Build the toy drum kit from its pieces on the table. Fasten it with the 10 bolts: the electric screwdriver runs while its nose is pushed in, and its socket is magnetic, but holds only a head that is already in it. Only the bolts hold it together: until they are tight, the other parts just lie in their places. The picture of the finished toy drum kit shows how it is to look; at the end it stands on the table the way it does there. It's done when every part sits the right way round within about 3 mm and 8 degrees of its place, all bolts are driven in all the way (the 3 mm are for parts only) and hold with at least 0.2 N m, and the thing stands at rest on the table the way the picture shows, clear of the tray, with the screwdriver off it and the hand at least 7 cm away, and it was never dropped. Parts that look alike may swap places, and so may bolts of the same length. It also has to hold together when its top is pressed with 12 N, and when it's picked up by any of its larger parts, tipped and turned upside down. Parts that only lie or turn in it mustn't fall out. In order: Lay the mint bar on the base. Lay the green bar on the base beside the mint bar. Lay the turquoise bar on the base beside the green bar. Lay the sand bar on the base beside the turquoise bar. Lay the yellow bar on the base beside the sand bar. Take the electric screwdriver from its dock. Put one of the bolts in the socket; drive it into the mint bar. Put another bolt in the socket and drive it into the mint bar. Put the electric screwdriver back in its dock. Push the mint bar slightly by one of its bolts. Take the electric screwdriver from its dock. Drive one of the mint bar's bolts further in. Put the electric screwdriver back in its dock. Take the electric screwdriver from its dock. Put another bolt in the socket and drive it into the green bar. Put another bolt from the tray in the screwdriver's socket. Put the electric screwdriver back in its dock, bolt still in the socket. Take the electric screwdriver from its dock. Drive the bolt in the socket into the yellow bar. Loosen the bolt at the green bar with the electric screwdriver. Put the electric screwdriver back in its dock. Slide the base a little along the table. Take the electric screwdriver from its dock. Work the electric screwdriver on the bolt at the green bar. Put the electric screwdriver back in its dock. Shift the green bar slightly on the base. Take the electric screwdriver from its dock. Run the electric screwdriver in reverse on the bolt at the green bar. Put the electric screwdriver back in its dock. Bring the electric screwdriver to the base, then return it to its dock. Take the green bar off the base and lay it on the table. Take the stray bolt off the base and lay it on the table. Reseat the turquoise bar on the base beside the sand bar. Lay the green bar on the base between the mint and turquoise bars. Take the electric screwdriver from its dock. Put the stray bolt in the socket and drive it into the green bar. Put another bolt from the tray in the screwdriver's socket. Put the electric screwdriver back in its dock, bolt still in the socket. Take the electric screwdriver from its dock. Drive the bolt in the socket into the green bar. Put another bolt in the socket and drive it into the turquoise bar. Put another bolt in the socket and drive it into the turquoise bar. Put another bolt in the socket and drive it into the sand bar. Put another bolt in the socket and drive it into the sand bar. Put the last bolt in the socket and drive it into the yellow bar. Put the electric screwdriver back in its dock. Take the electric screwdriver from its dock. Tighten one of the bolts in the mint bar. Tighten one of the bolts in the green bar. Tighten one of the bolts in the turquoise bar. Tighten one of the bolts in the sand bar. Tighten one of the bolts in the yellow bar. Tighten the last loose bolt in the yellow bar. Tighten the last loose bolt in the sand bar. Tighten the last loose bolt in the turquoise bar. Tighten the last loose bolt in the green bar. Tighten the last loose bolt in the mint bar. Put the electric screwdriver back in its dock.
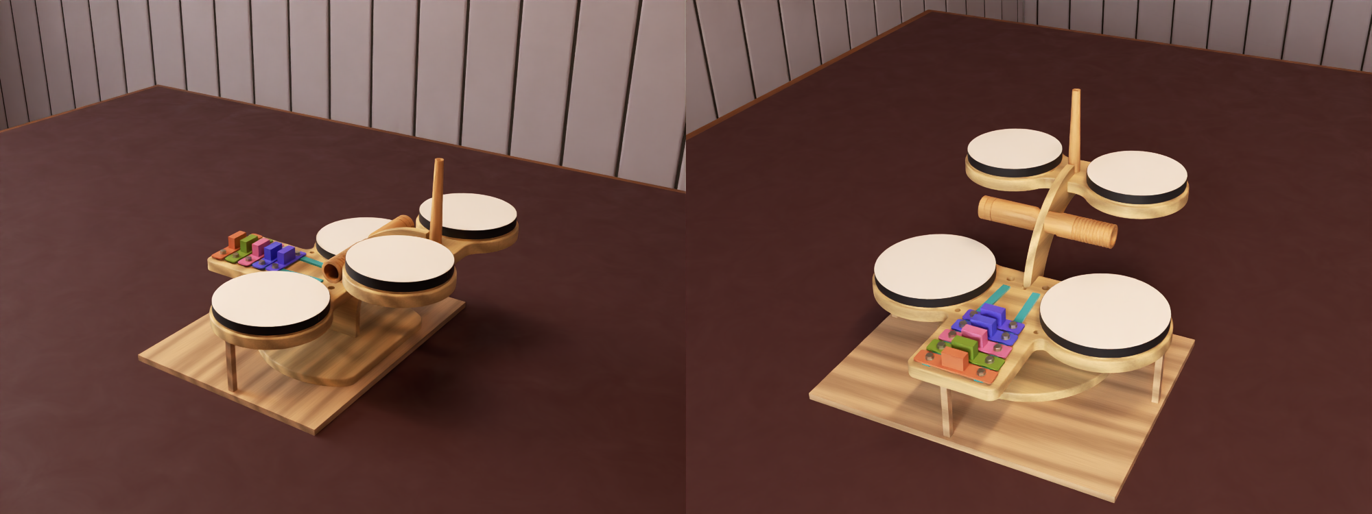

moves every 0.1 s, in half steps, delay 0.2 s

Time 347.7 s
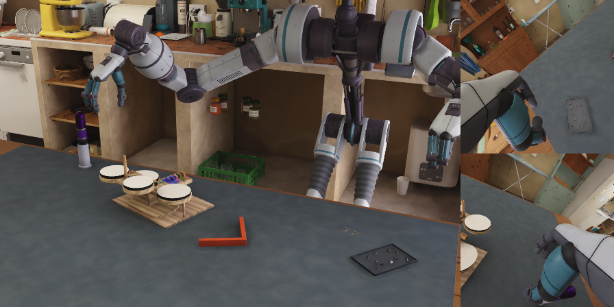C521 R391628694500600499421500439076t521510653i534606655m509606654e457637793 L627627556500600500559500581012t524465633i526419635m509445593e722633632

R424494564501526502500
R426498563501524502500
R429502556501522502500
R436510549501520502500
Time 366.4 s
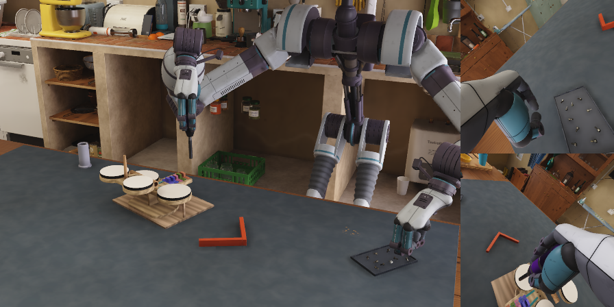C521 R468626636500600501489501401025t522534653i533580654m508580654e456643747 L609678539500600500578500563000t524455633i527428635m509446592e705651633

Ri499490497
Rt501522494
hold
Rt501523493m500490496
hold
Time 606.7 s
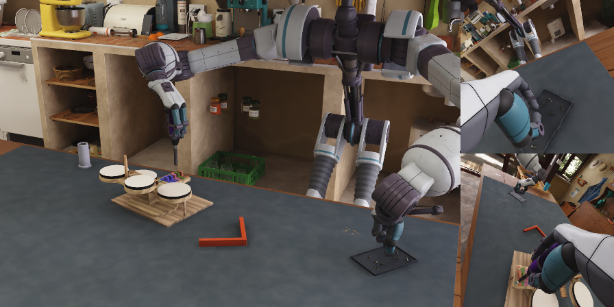C521 R454642662501600500542500409025t522535653i534581655m509581654e447613794 L602689558504600503496503400000t524455633i527428636m509446593e672602598

R500498500498550501500
R501496502498552501500
R501498502498546501500
R502498499498532501500
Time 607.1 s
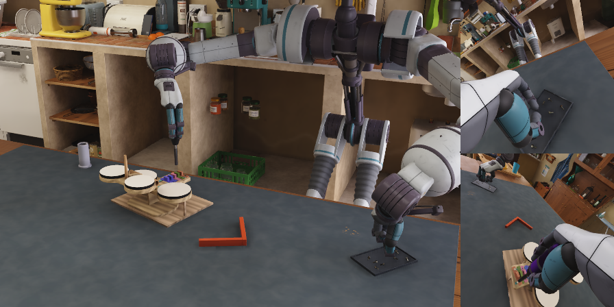C521 R454642662501600499502499400025t522535653i534581655m510581654e447605801 L602689558504600503496503400000t524455633i527428636m509446593e672602598

R502498499500520500500
hold
R500498500
hold
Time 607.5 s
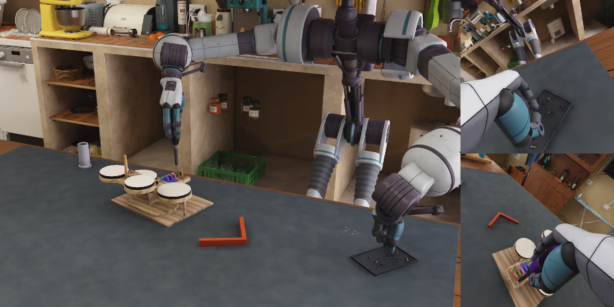C521 R454642662501600499485499401025t522535653i534581655m510581654e447604801 L602689558504600503496503400000t524455633i527428636m509446593e672602598

hold
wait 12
R500496500500504500500
R500498500500510500500
R500498500500520500500
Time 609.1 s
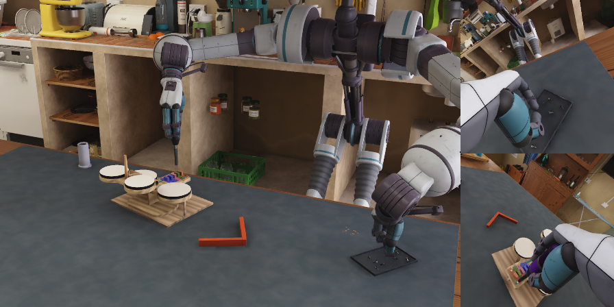C521 R454641662501600499483499401025t522535653i534581655m510581654e447604801 L602689558504600503496503400000t524455633i527428636m509446593e672602598

R501498502501536502500
R501496502501546502500
R502496499498550501500
R502496499498552501500
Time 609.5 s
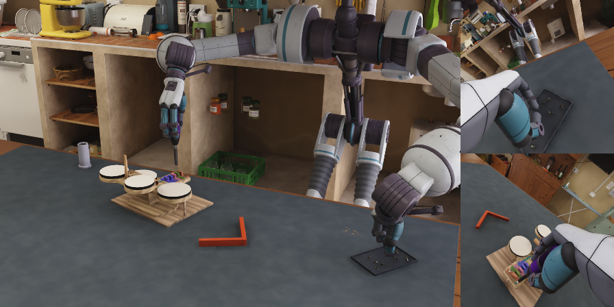C521 R454642662501600499462499407025t522535653i534581655m510581654e447607800 L602689558504600503496503400000t524455633i527428636m509446593e672602598

R502498499501552502500
R502498499501550502500
R502498499501550502500
R502496499503552501500
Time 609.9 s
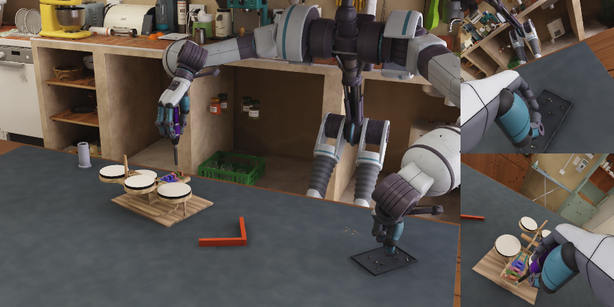C521 R454642662500600498428499431025t522535653i534581655m510581654e447617792 L602689558504600503496503400000t524455633i527428636m509446593e672602598

R502496499503552501500
R501496497501544502500e503536437
R502498499501532502500e500512458
R501498502503518501500
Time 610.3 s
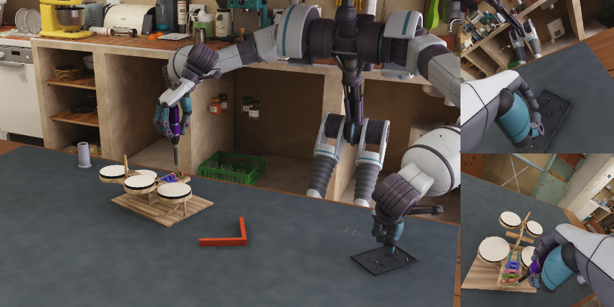C521 R454641662500600498410499456025t522535653i534581655m510581654e448626779 L602689558504600503496503400000t524455633i527428636m509446593e672602598

hold
hold
hold
hold
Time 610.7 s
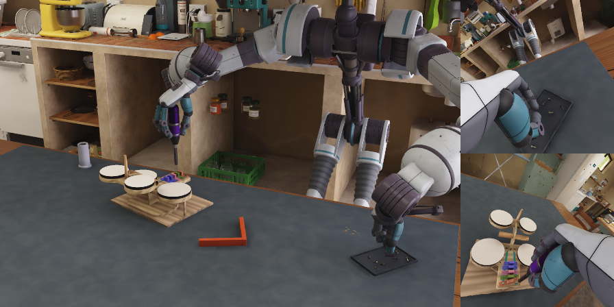C521 R454641662500600499407499463025t522535653i534581655m510581654e448627776 L602689558504600503496503400000t524455633i527428636m509446593e672602598

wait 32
Rm499489495
hold
hold
Rt502521494
Rt502522493m500488495
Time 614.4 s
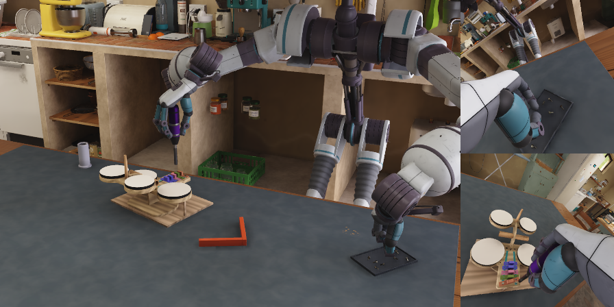C521 R454641662500600499407499463025t522535653i534581654m509581654e448627776 L602689558504600503496503400000t524455633i527428636m509446593e672602598

Ri498489496
hold
hold
Rt502524493i498488497
Rt502526492m499487495
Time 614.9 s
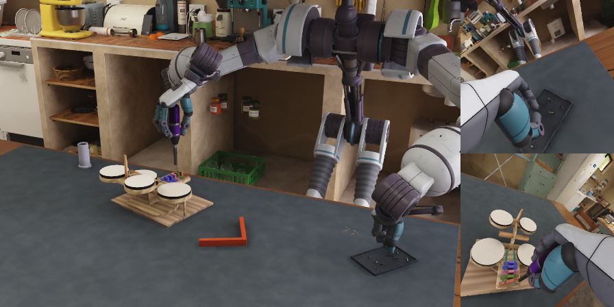C521 R454641662500600499407499463025t522535653i534580654m509581654e448627776 L602689558504600503496503400000t524455633i527428636m509446593e672602598

hold
Rt502525492
R502502499m500488495
R501506497t502524492
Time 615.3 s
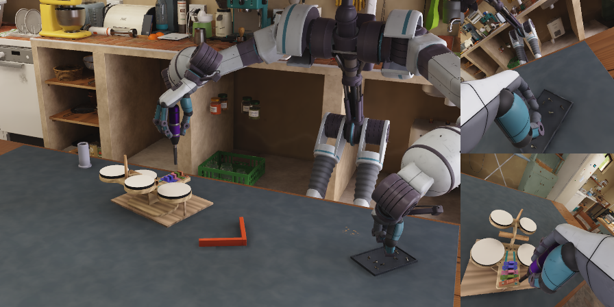C521 R454641662500600499407499463025t522535653i534580654m509581654e448627776 L602689558504600503496503400000t524455633i527428636m509446593e672602598

R501512497500502500500t502523493
R502516496i498489496
R502516496
R500512500m499488496e499498506
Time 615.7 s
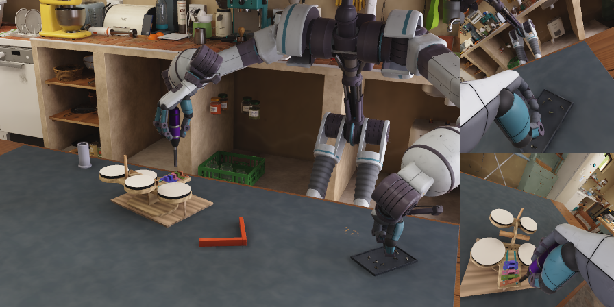C521 R455644661500600499407499464025t522535653i534580654m510581654e448628776 L602689558504600503496503400000t524455633i527428636m509446593e672602598

R498508501t502524493
R501504502t502525492i498488496m499488495
hold
hold
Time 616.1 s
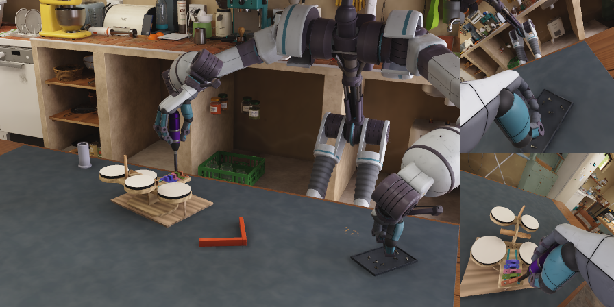C521 R454646661500600499407499464025t522535653i534580654m509581654e448628776 L602689558504600503496503400000t524455633i527428636m509446593e672602598

R500498500m500487495
Rt502526492
hold
hold
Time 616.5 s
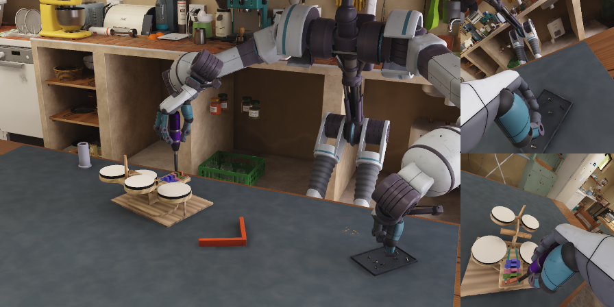C521 R455647661500600499407499464025t522535653i534580654m510581654e448628777 L602689558504600503496503400000t524455633i527428636m509446593e672602598

Rt502525492
Rm499488495
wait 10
R501500502
R502502503i498488497
hold
R501500502500492500500
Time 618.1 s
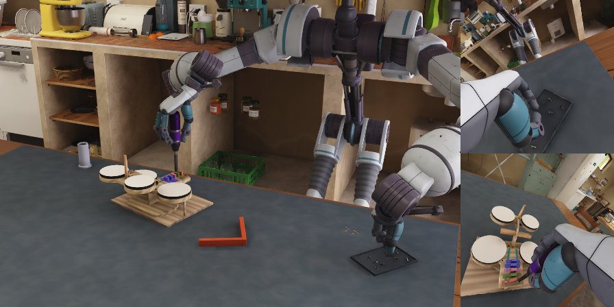C521 R455647661500600499407499464025t522535653i534580654m509581654e448628777 L602689558504600503496503400000t524455633i527428636m509446593e672602598

R500500500500480500500t501525492
R499500503500472500500
R499500503500468500500t501524492i498489496
R501500502500468500500t502524493
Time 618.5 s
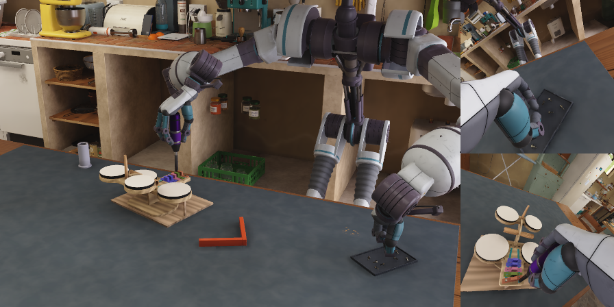C521 R455647662499600500412499453025t522535653i534580654m509581654e448625781 L602689558504600503496503400000t524455633i527428636m509446593e672602598

R501500502499468498500i498489497
R498500501497468499500t502525492
R498500501497468499500
R498500501500468500500
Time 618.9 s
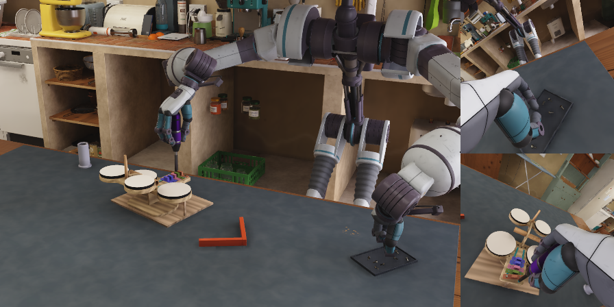C521 R455647662499600499425499434025t522535653i534580654m509581654e447618790 L602689558504600503496503400000t524455633i527428636m509446593e672602598

R500500500500468500500
R500500500499468498500
R501500502499468498500t501524493
R502502503499468498500
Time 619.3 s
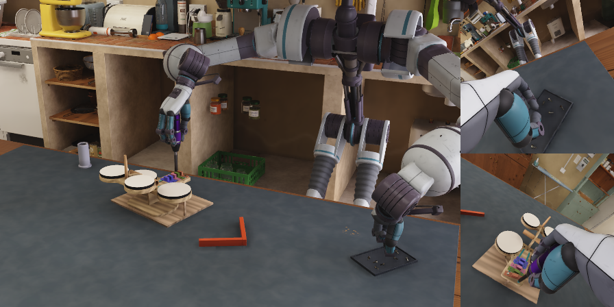C521 R455647662500600499444499417025t522535653i534580654m509581654e447611796 L602689558504600503496503400000t524455633i527428636m509446593e672602598

R502500503499468498500
R498500504500468500500
R497500502500468500500m500489496
R497500499499468498500
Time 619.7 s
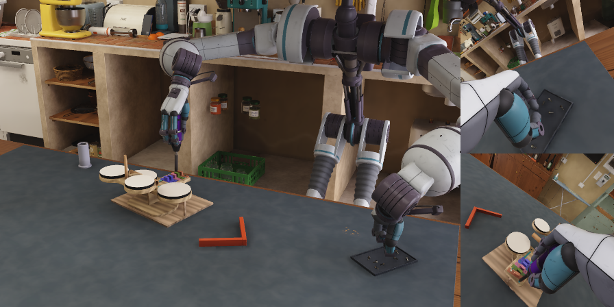C521 R455647662499600499465499406025t522535653i534580654m509581654e446602801 L602689558504600503496503400000t524455633i527428636m509446593e672602598

R497500499499468498500t502524493
R497500499502468499500i498490497
R499502498502468499500t502523493
R502502499499468498500
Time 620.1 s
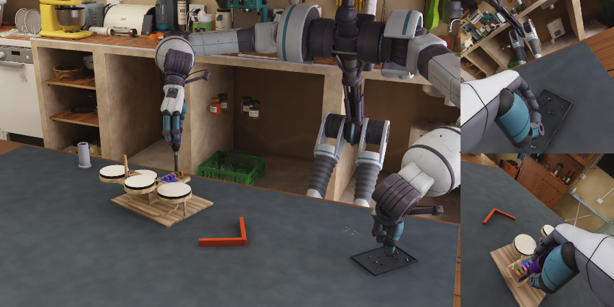C521 R454647662500600499488499401025t522535653i533580654m510581654e446598802 L602689558504600503496503400000t524455633i527428636m509446593e672602598

R501500502499468498500
R499500503500468500500
R499500503500468500500
R498500501502468499500
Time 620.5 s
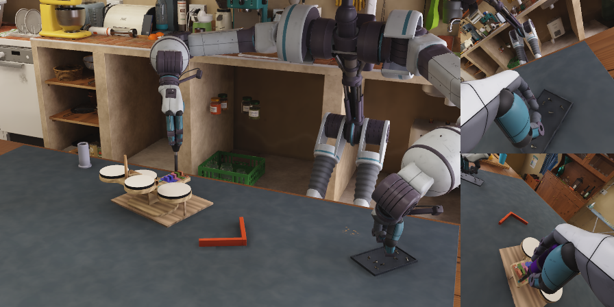C521 R455648662500600499509499400025t522535653i533580654m510581654e446599802 L602689558504600503496503400000t524455633i527428636m509446593e672602598

R497498499502470499500
R497498499500470500500
R500498500500468500500
R500500500502468499500
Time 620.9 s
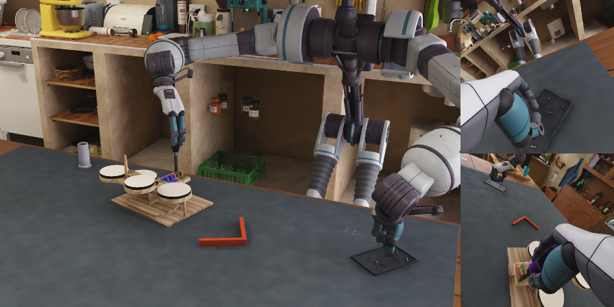C521 R454648662500600499531499405025t522535653i533580654m510581654e446605799 L602689558504600503496503400000t524455633i527428636m509446593e672602598

R500500500502468499500
R500502500500468500500
R500502500500468500500
R500502500503470501500
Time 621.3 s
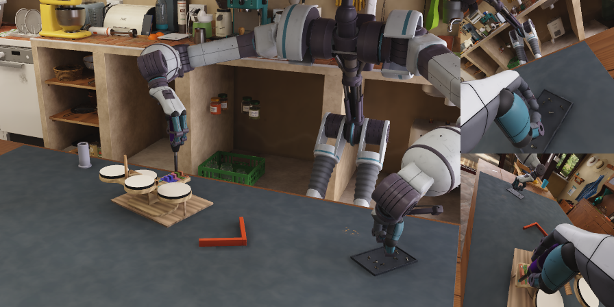C521 R454648662501600499552498415025t522535653i533580654m510581654e446612793 L602689558504600503496503400000t524455633i527428636m509446593e672602598

R500502500503470501500t502524493
R500500500502468499500
R497500499502468499500
R500500500500476500500
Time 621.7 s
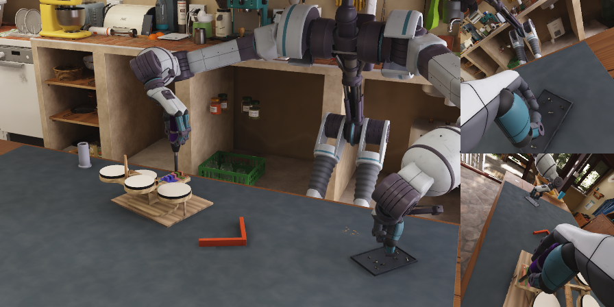C521 R454648663501600499573498431025t522535653i533580654m510581654e446618786 L602689558504600503496503400000t524455633i527428636m509446593e672602598

R500500500501488502500
hold
hold
hold
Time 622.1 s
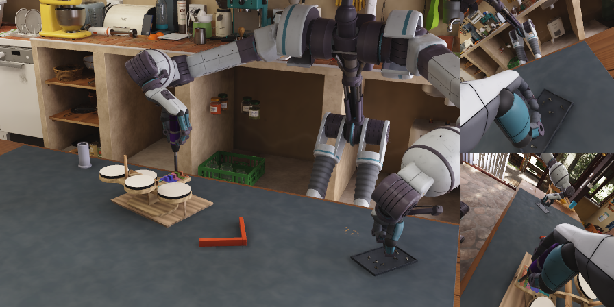C521 R454648663501600500578499437025t522535653i533580654m510581654e446620782 L602689558504600503496503400000t524455633i527428636m509446593e672602598

hold
hold
Rt502523493e516548483
hold
hold
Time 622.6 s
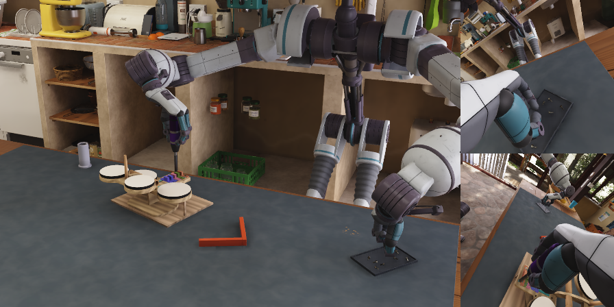C521 R454648663501600499578499437025t522535653i533580654m510581654e447623781 L602688558504600503496503400000t524455633i527428636m509446593e672602598

hold
Rt502524493
hold
hold
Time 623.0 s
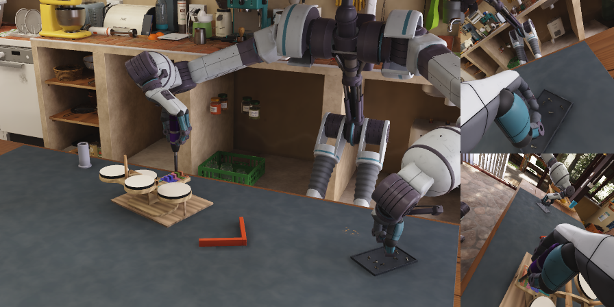C521 R454648663501600500578499437025t522535653i533580654m510581654e448626780 L602689558504600503496503400000t524455633i527428636m509446593e672602598

hold
hold
hold
Rm499489496
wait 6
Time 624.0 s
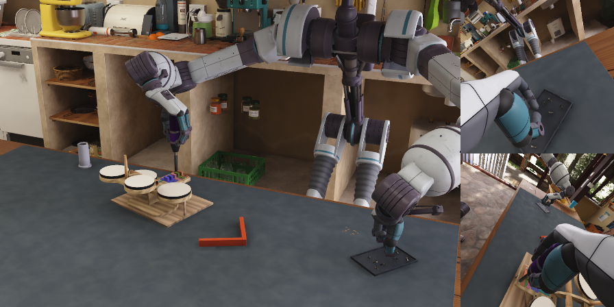C521 R454648663501600500578499437025t522535653i533580654m509581654e448626780 L602689558504600503496503400000t524455633i527428636m509446593e672602598

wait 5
Rt501524493
hold
hold
hold
hold
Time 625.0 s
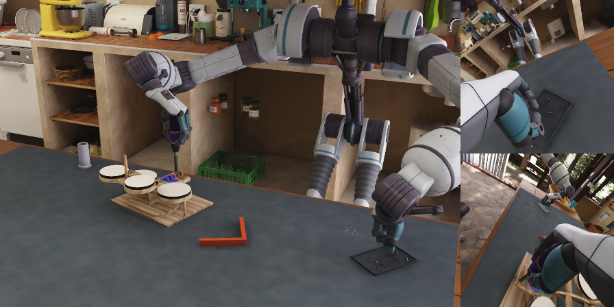C521 R454648663501600500578499437025t522535653i533580654m509581654e448626780 L602689558504600503496503400000t524455633i527428636m509446593e672602598

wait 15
R500498500
R499494498500502500500
R499484498500512500500
R500476500500526500500
R501470502500544500500
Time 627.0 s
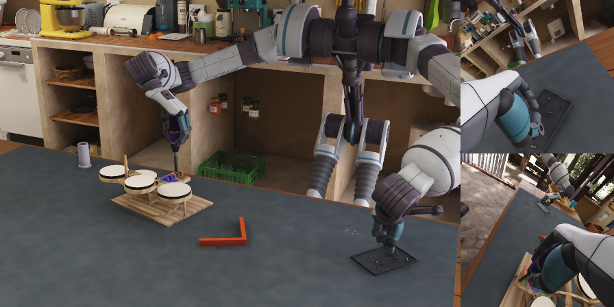C521 R454647662501600500576499435025t522535653i533580654m509581654e448626781 L602689558504600503496503400000t524455633i527428636m509446593e672602598

R504476502499558498500t502523493
R504482500497566499500
R504490500498568501500
R502494499498568501500
